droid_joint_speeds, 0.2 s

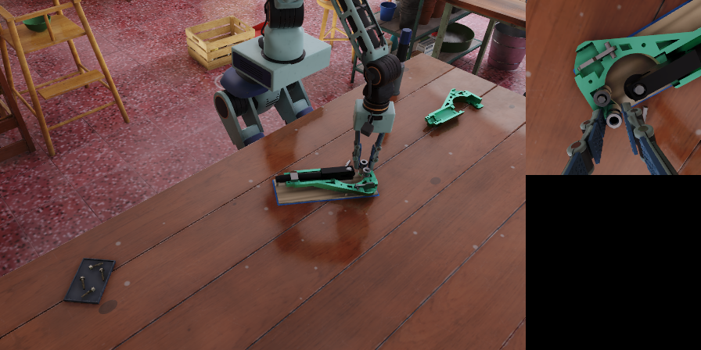R joints 33 37 23 103 -19 44 48, 507 -132 57, 0 0 -100, -74 -67 0, 26. Torso joints 281. Base. Camera 1044 -971 880, -56 48 -68, 66 76 0

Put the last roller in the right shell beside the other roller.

[0.00, -0.02, 0.00, 0.04, 0.00, -0.02, 0.01, 0.81, 0.000, 0.000, 0.000, 0.00]
